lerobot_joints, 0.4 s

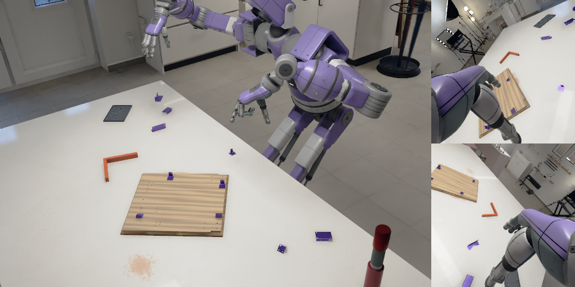R joints 117 78 -50 109 96 -86 7, 472 -328 315, 0 0 -100, 91 42 0, 96, tips 15 -12 123, 21 106 124, 4 106 125, -13 107 122. L joints 79 81 -24 128 91 -73 7, 441 257 237, 8 2 -100, -79 61 -5, 72, tips 15 12 123, 15 -105 124, 6 -44 75, -10 -40 66. Torso joints 335. Base. Camera 1189 1297 983, -42 -72 -55, -84 54 -6
{"right_j1.pos": 116.8, "right_j2.pos": 78.0, "right_j3.pos": -49.5, "right_j4.pos": 108.5, "right_j5.pos": 96.1, "right_j6.pos": -86.5, "right_j7.pos": 7.0, "right_grip.pos": 100, "right_thumb_x.pos": 15.0, "right_thumb_y.pos": -12.0, "right_thumb_z.pos": 123.1, "right_index_x.pos": 21.1, "right_index_y.pos": 105.7, "right_index_z.pos": 124.2, "right_middle_x.pos": 4.0, "right_middle_y.pos": 106.2, "right_middle_z.pos": 125.3, "right_ring_x.pos": -12.5, "right_ring_y.pos": 106.7, "right_ring_z.pos": 121.6, "left_j1.pos": 78.8, "left_j2.pos": 80.5, "left_j3.pos": -23.5, "left_j4.pos": 128.4, "left_j5.pos": 90.9, "left_j6.pos": -72.9, "left_j7.pos": 6.7, "left_grip.pos": 75, "left_thumb_x.pos": 15.1, "left_thumb_y.pos": 12.3, "left_thumb_z.pos": 123.0, "left_index_x.pos": 14.8, "left_index_y.pos": -105.3, "left_index_z.pos": 123.7, "left_middle_x.pos": 6.0, "left_middle_y.pos": -43.6, "left_middle_z.pos": 74.8, "left_ring_x.pos": -9.9, "left_ring_y.pos": -39.9, "left_ring_z.pos": 66.5, "t1.pos": 334.9, "forward.pos": 0.0, "left.pos": 0.0, "turn_left.pos": 0.0}

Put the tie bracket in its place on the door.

{"right_j1.pos": 117.1, "right_j2.pos": 78.2, "right_j3.pos": -50.0, "right_j4.pos": 108.6, "right_j5.pos": 96.2, "right_j6.pos": -86.2, "right_j7.pos": 7.0, "right_grip.pos": 100, "right_thumb_x.pos": 14.9, "right_thumb_y.pos": -11.9, "right_thumb_z.pos": 123.1, "right_index_x.pos": 21.1, "right_index_y.pos": 105.6, "right_index_z.pos": 124.2, "right_middle_x.pos": 3.9, "right_middle_y.pos": 106.2, "right_middle_z.pos": 125.3, "right_ring_x.pos": -12.6, "right_ring_y.pos": 106.7, "right_ring_z.pos": 121.6, "left_j1.pos": 93.1, "left_j2.pos": 72.0, "left_j3.pos": -46.7, "left_j4.pos": 134.2, "left_j5.pos": 87.4, "left_j6.pos": -64.3, "left_j7.pos": -4.6, "left_grip.pos": 75, "left_thumb_x.pos": 15.0, "left_thumb_y.pos": 12.0, "left_thumb_z.pos": 123.1, "left_index_x.pos": 14.7, "left_index_y.pos": -105.5, "left_index_z.pos": 124.2, "left_middle_x.pos": 6.4, "left_middle_y.pos": -43.5, "left_middle_z.pos": 74.7, "left_ring_x.pos": -9.8, "left_ring_y.pos": -39.9, "left_ring_z.pos": 67.0, "t1.pos": 335.9, "forward.pos": 0.0, "left.pos": 0.0, "turn_left.pos": 0.0}
